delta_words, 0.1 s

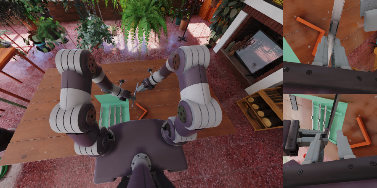R -8 601 381, -65 75 -8, 67 62 40, 30. L -61 647 331, 63 78 7, 75 -58 -33, 14. Base. Camera 1616, 0 87 50, 100 0 0

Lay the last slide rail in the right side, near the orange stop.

R right 21 up 2 away 5 tipaway 14 ccw 17 tipright 6 L left 9 down 16 near 6 tipaway 11 cw 17 tipleft 9 close 4
